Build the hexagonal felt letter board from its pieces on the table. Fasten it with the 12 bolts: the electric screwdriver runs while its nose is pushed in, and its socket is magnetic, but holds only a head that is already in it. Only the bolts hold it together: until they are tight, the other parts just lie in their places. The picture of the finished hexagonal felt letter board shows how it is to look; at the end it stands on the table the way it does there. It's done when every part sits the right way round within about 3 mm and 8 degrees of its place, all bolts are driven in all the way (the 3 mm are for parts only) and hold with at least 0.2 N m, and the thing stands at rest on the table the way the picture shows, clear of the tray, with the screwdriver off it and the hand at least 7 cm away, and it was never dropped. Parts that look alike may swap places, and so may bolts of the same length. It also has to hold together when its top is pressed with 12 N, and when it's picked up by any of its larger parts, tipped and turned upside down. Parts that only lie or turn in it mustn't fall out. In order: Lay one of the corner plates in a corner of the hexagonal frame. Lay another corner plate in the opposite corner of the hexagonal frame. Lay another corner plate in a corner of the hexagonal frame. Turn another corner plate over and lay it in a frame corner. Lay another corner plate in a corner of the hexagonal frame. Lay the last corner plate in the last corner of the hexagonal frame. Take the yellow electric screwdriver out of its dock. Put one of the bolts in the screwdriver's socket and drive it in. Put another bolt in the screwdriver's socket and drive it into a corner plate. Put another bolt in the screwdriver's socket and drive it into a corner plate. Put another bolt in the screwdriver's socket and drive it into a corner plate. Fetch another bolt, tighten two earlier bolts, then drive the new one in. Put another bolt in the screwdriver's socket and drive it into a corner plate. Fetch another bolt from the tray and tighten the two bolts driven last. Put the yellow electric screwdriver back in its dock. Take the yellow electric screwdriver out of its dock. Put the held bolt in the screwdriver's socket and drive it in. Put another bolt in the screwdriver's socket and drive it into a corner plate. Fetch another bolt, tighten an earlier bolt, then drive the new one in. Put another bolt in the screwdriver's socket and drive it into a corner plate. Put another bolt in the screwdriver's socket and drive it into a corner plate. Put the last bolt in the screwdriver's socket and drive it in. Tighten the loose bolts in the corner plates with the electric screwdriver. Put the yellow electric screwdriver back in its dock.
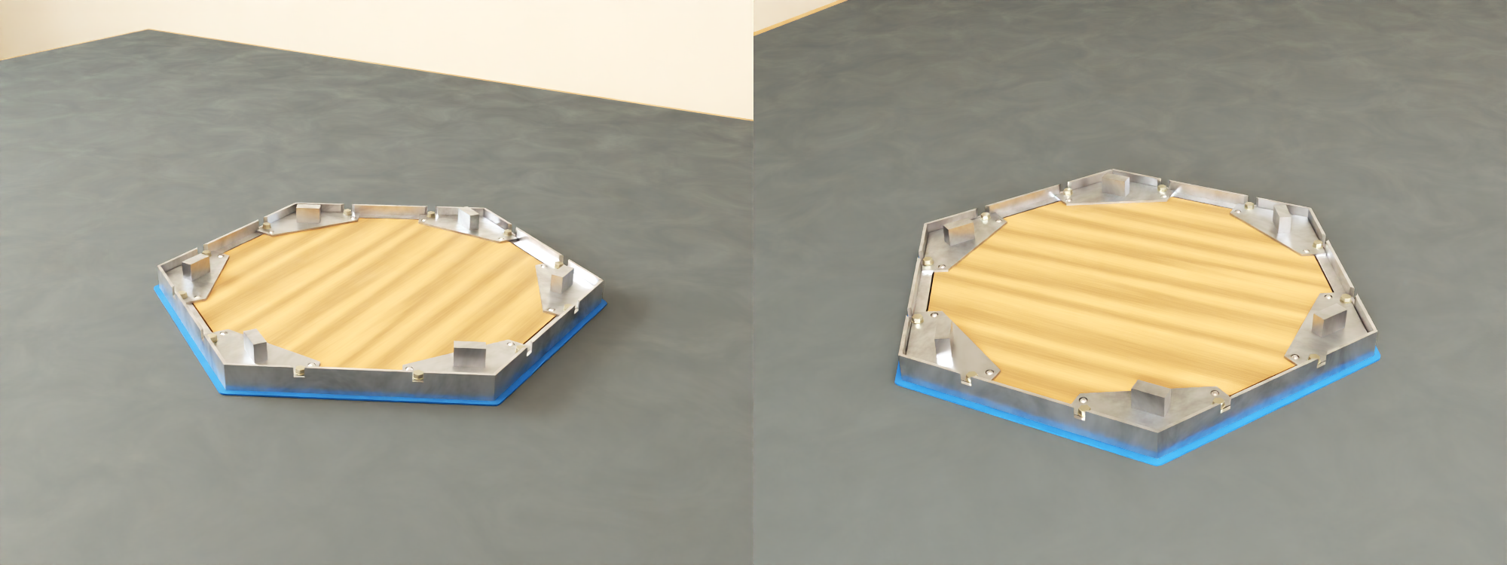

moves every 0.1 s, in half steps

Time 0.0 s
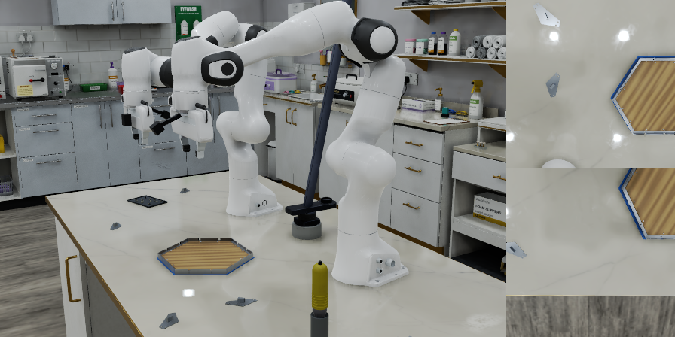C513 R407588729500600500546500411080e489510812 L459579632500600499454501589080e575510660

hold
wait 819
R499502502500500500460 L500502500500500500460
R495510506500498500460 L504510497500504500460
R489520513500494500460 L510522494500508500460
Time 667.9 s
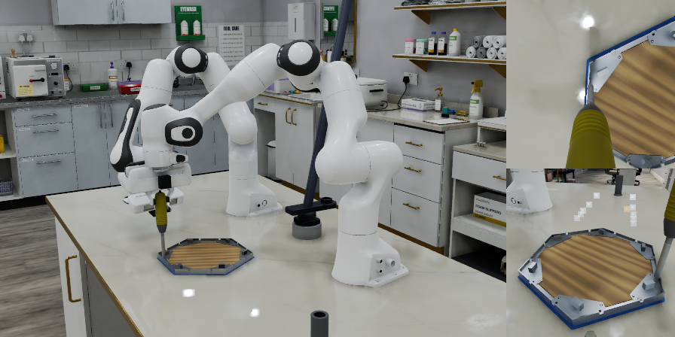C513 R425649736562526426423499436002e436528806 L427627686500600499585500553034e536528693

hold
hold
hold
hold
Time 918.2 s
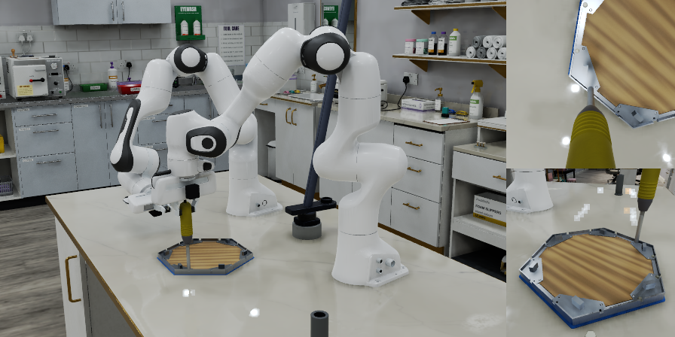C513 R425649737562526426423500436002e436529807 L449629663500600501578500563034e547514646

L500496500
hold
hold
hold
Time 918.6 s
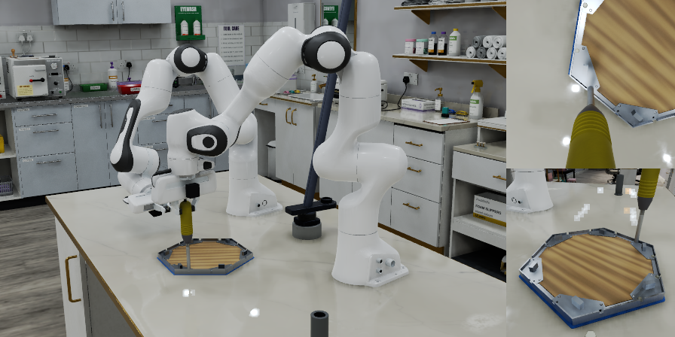C513 R425649737562526426423500436002e436529807 L449628663499600501578500563034e548513647

hold
hold
hold
hold
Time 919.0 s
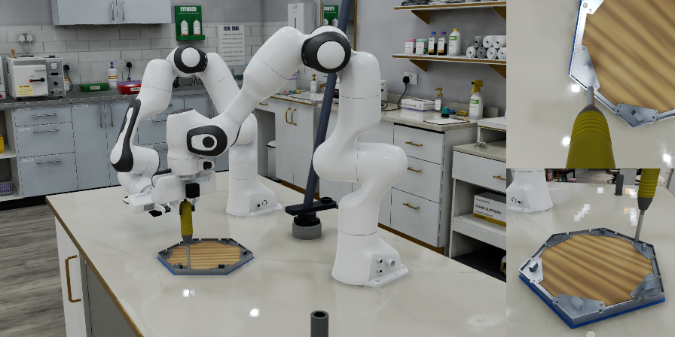C513 R425649737562526426423500436002e436529807 L449628663499600501578500563034e548513647

hold
hold
hold
hold
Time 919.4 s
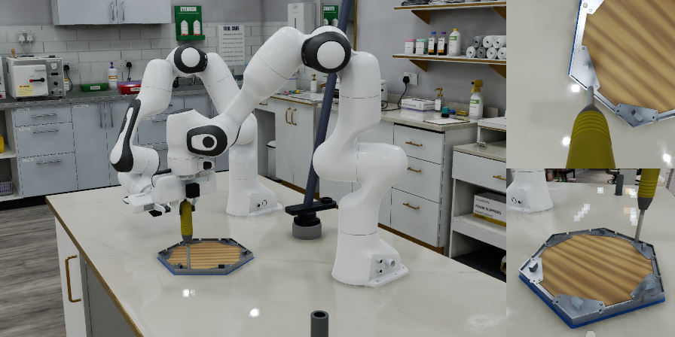C513 R425649737562526426423500436002e436529807 L449628663499600501578500563034e548513647

hold
hold
hold
hold
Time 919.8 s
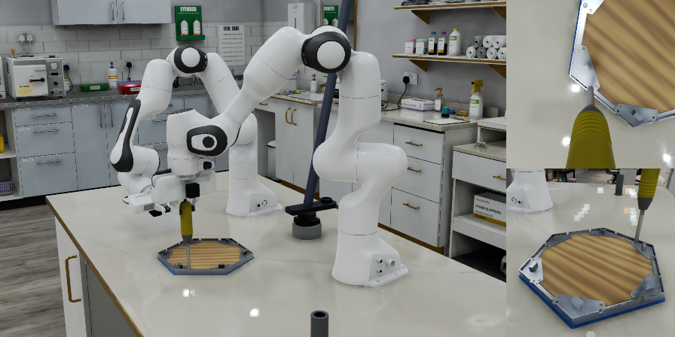C513 R425649737562526426423500436002e436529807 L449628663499600501578500563034e548513647

hold
hold
hold
hold
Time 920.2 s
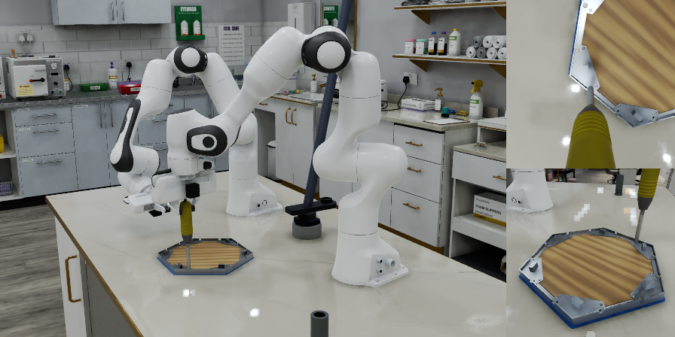C513 R425649737562526426423500436002e436529807 L449628663499600501578500563034e548513647

hold
hold
hold
hold
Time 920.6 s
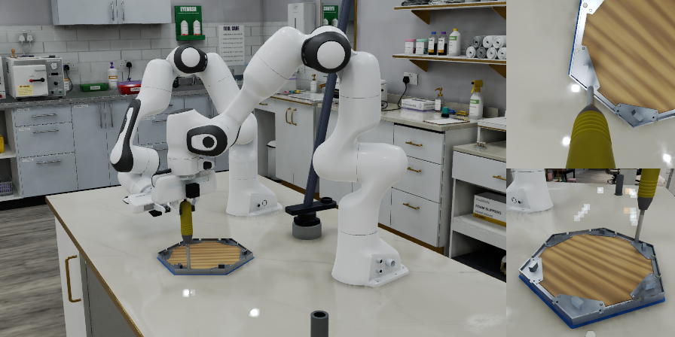C513 R425649737562526426423500436002e436529807 L449628663499600501578500563034e548513647

hold
L500502500
L500506500
L500510500
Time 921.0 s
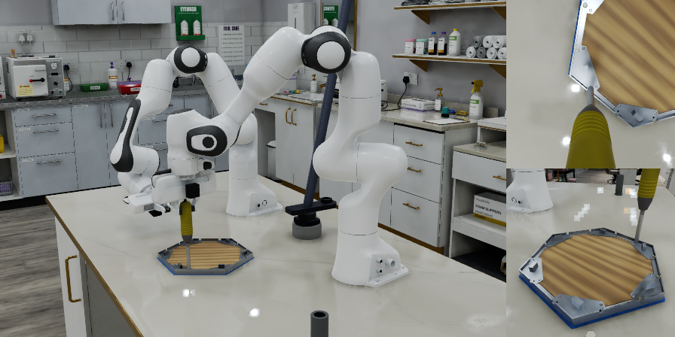C513 R425649737562526426423500436002e436529807 L449628663500600501578500563034e547513646

L501512498
L501504498
L500496500
L502494501
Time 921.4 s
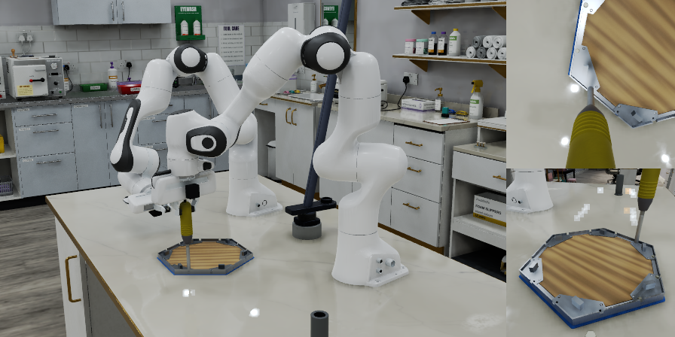C513 R425649737562526426423499436002e436529807 L449628663500600501577499563034e547514646

hold
hold
L500498500
hold
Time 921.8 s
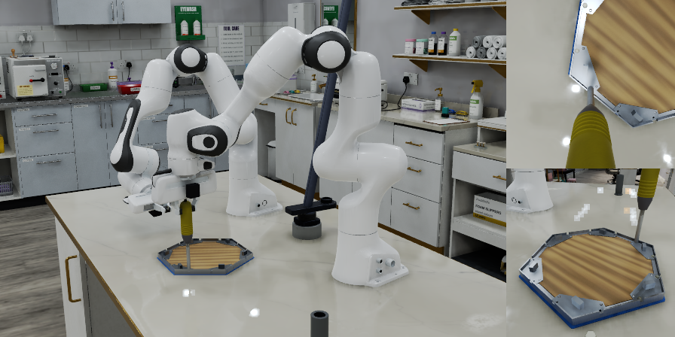C513 R425649737562526426423500436002e436529807 L449628663499600501578500563034e548513647

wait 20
L500500500
L500502500
L500506500
L500510500
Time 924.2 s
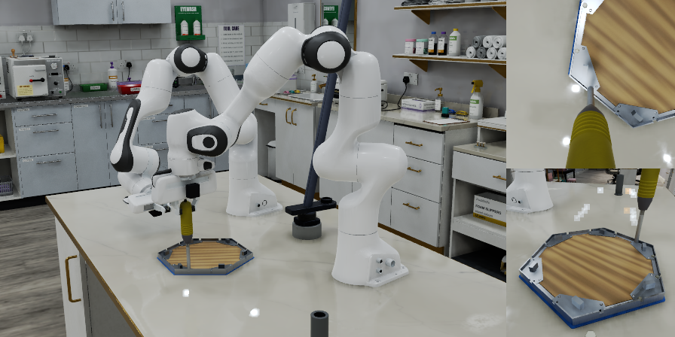C513 R425649737562526426423500436002e436529807 L449628663499600501578500563034e547513646

L500510500
L501502498
L501496498
L503494499
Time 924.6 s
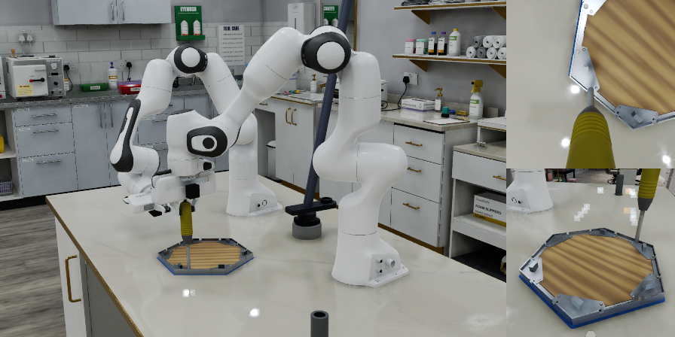C513 R425649737562526426423500436002e436529807 L448628663499600502577500563034e547513646

hold
L500500500
hold
L500498500
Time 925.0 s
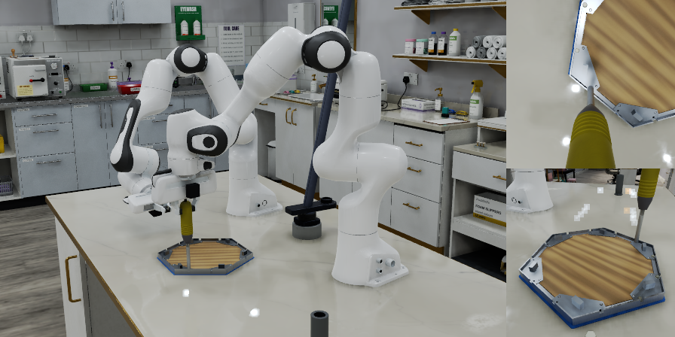C513 R425649737562526426423500436002e436529807 L449628663499600501578500563034e548513647

hold
hold
hold
hold
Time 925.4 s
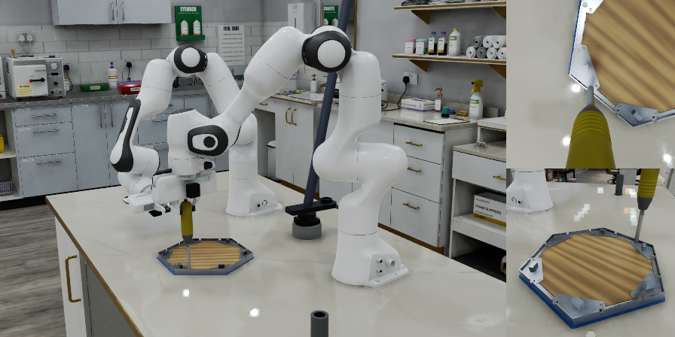C513 R425649737562526426423500436002e436529807 L449628663499600501578500563034e548513648

hold
hold
hold
hold
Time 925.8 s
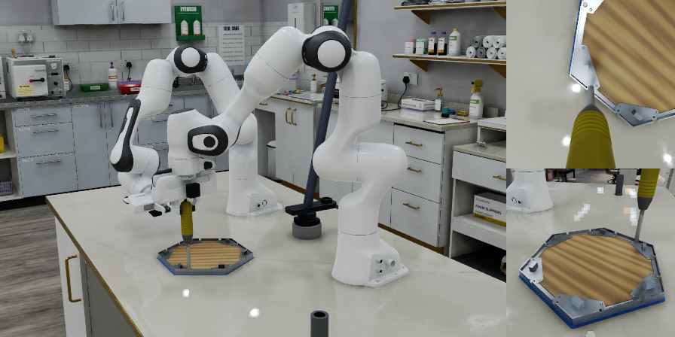C513 R425649737562526426423500436002e436529807 L449628663499600501578500563034e548513648

hold
hold
hold
hold
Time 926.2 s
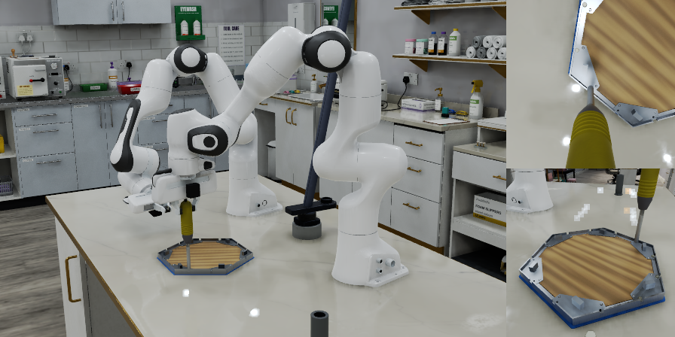C513 R425649737562526426423500436002e436529807 L449628663499600501578500563034e548513648

L500496500
L498488499
L497478501
L498472504
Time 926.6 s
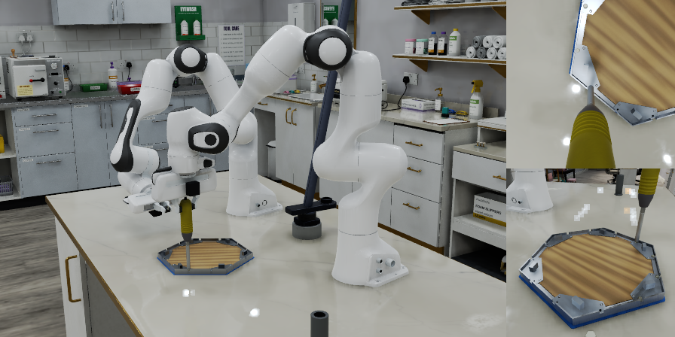C513 R425649737562526426423500436002e436529807 L449625663499600501578500563034e550512653

L498472504e518498576
L496474503
L497480501
L498486504
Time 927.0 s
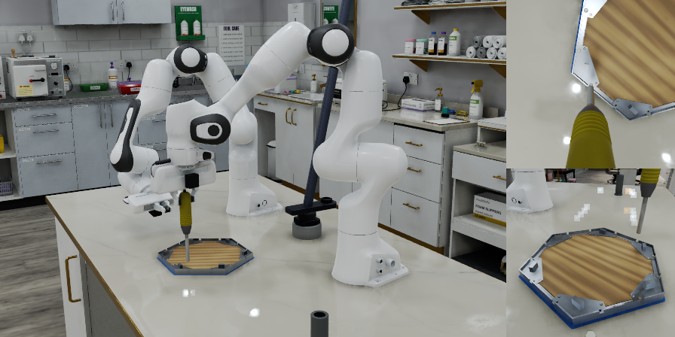C513 R425649737562526426423500436002e436529807 L448620663499600501578500563034e553512664

Le502502514
L500498500
hold
hold
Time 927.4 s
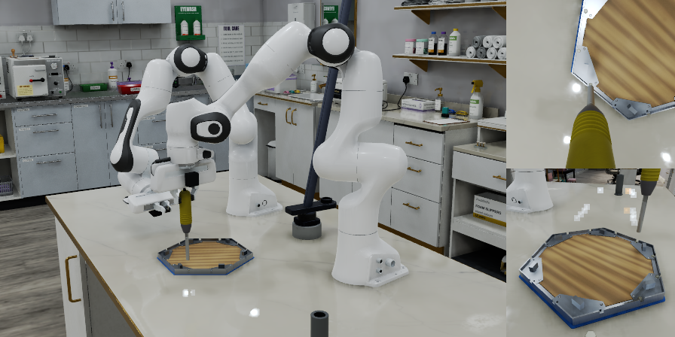C513 R425649737562526426423500436002e436529807 L448620663499600501578500563034e553512666

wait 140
L493500505
L484500510500498500500e480498436
L470496519500496500500e465506377
L461498525500494500500
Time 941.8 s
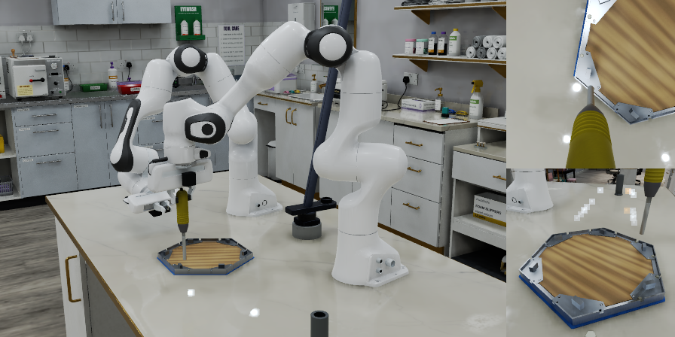C513 R425649737562526426423499436002e436528807 L446620665499600500577501564034e549512653

L452494529502494501500
L453500530503494499500
L464500522
L477500515500498500500
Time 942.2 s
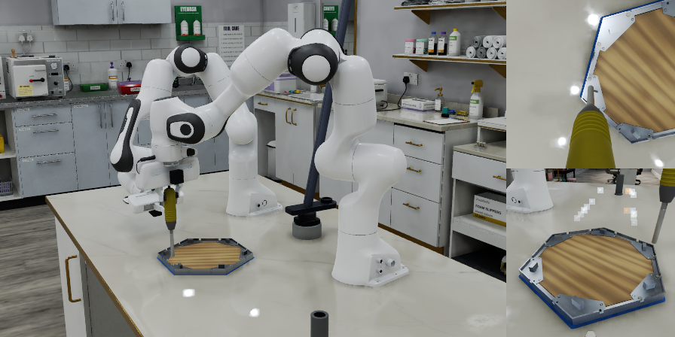C513 R425649737562526426423500436002e436528807 L436620671499600501574500568034e539518638

L487498507
hold
hold
hold
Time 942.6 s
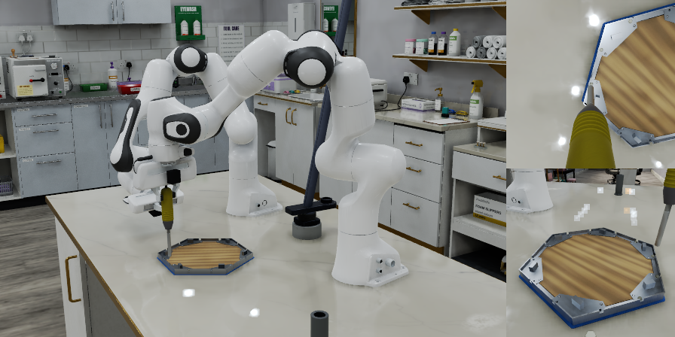C513 R425649737562526426423500436002e436529808 L434620672499600500573500568034e537519638

hold
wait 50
L502506501
L504514500
L504518500
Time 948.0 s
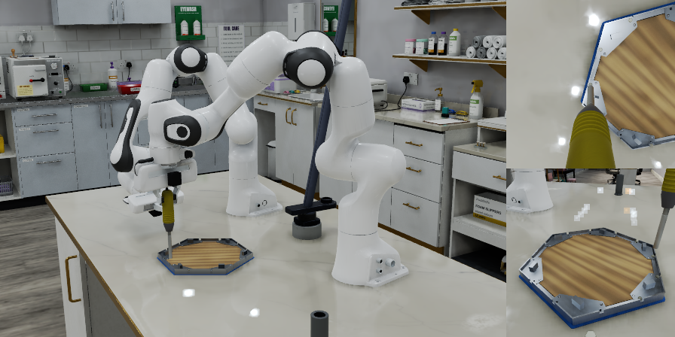C513 R425649737562526426423500436002e436529807 L435622672499600500573500568034e537519637

L501516498
L498514499
L500512500
L501508503
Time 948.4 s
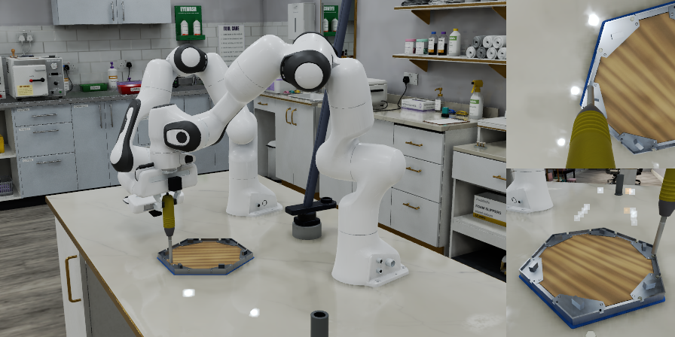C513 R425649737562526426423500436002e436529807 L435626672499600500573500568034e535520636

L500506500
L499504497
L500502500
L500502500
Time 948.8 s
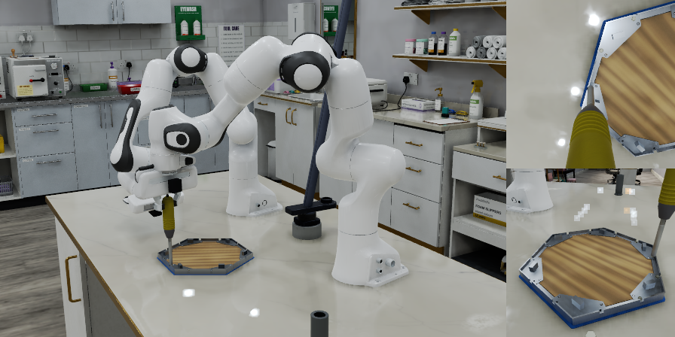C513 R425649737562526426423500436002e436529807 L435627672499600500573500568034e534521636

L500502500
L500502500
hold
L502504501
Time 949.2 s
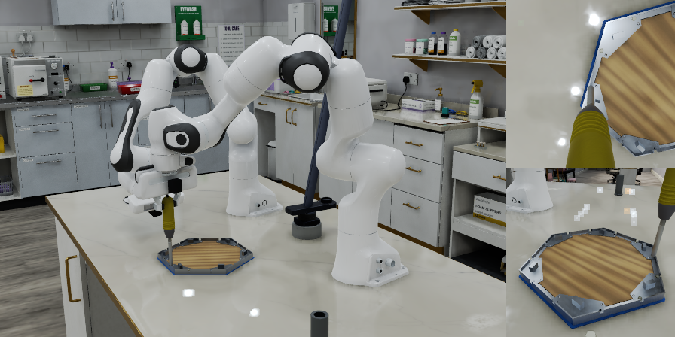C513 R425649737562526426423500436002e436529807 L435627672499600500573500568034e534521636

hold
L500504500
hold
hold
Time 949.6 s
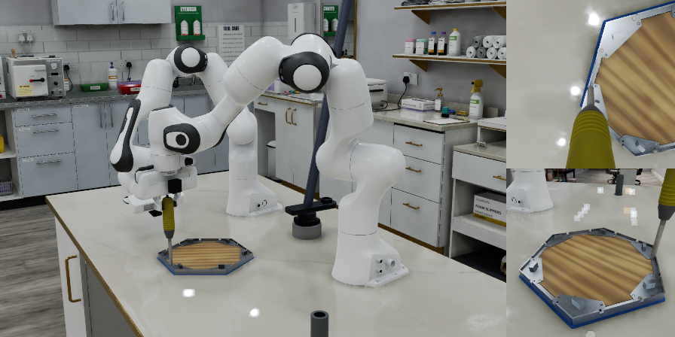C513 R425649737562526426423500436002e436529807 L435627672499600500573500568034e534521636

hold
hold
hold
hold
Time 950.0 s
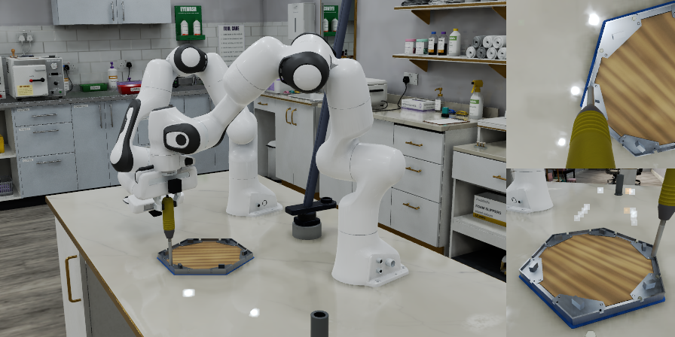C513 R425649737562526426423500436002e436529807 L435627672499600500573500568034e534521636

hold
hold
hold
hold
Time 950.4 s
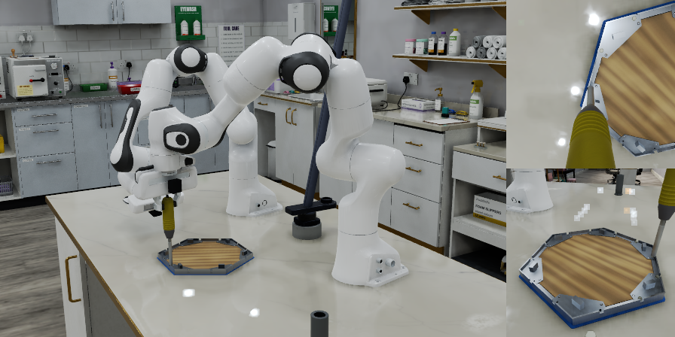C513 R425649737562526426423500436002e436529807 L435627672499600500573500568034e534521636

hold
hold
hold
hold
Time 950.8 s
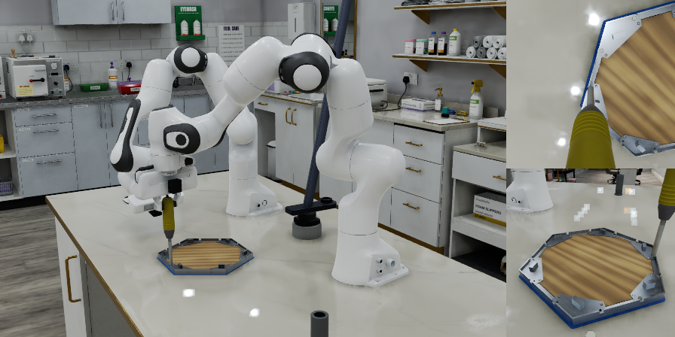C513 R425649737562526426423500436002e436529807 L435627672499600500573500568034e534521636

hold
hold
hold
hold
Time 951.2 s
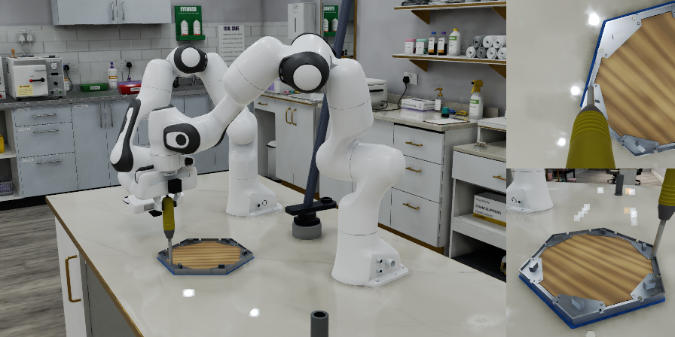C513 R425649737562526426423500436002e436529807 L435627672499600500573500568034e534521636

hold
hold
hold
hold
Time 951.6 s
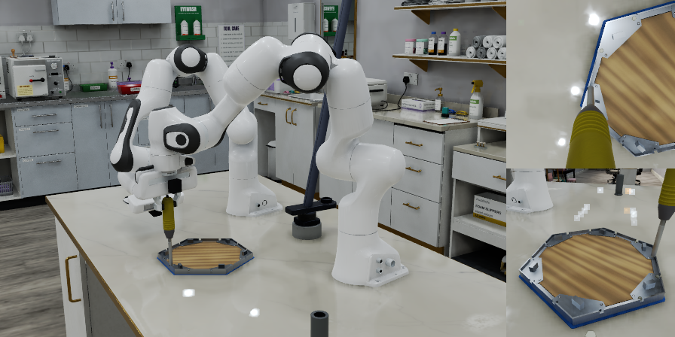C513 R425649737562526426423500436002e436529807 L435627672499600500573500568034e534521636

hold
hold
hold
hold
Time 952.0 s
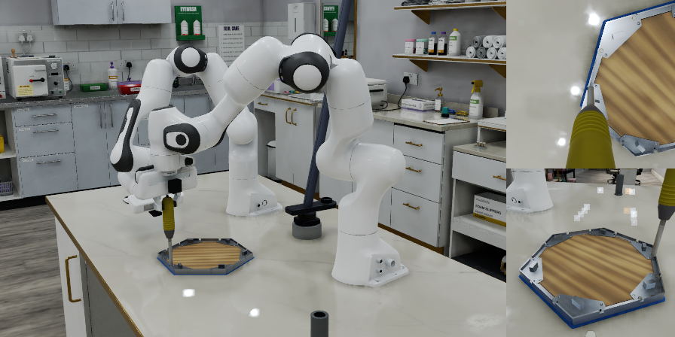C513 R425649737562526426423500436002e436529807 L435627672499600500573500568034e534521636

hold
L500506500
L500510500
hold
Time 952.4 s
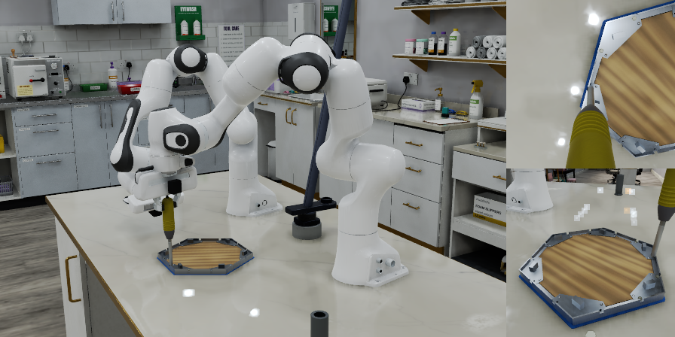C513 R425649737562526426423500436002e436529807 L434628672500600500573500568034e534521635

L500502500
L501498498
hold
L500504500
